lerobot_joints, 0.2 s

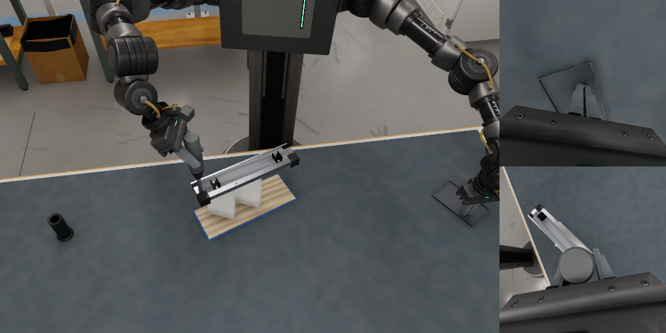R joints 109 24 -102 62 -71 40 47, 653 -158 341, 1 53 -85, 100 0 2, 37. L joints 74 53 -97 42 -69 8 -85, 515 630 15, 0 0 -100, 25 -97 0, 2. Torso joints 722. Base. Camera 1267 30 1099, -62 -6 -78, -10 99 1
{"right_j1.pos": 108.6, "right_j2.pos": 23.6, "right_j3.pos": -101.5, "right_j4.pos": 61.6, "right_j5.pos": -70.6, "right_j6.pos": 40.2, "right_j7.pos": 47.3, "right_grip.pos": 34, "left_j1.pos": 74.0, "left_j2.pos": 53.2, "left_j3.pos": -97.2, "left_j4.pos": 42.0, "left_j5.pos": -69.4, "left_j6.pos": 8.2, "left_j7.pos": -84.9, "left_grip.pos": 1, "t1.pos": 722.4, "forward.pos": 0.0, "left.pos": 0.0, "turn_left.pos": 0.0}

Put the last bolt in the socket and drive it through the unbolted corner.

{"right_j1.pos": 108.4, "right_j2.pos": 22.4, "right_j3.pos": -102.6, "right_j4.pos": 60.0, "right_j5.pos": -70.9, "right_j6.pos": 41.1, "right_j7.pos": 46.7, "right_grip.pos": 25, "left_j1.pos": 73.4, "left_j2.pos": 52.2, "left_j3.pos": -97.6, "left_j4.pos": 40.0, "left_j5.pos": -68.6, "left_j6.pos": 9.1, "left_j7.pos": -85.7, "left_grip.pos": 0, "t1.pos": 721.6, "forward.pos": 0.0, "left.pos": 0.0, "turn_left.pos": 0.0}
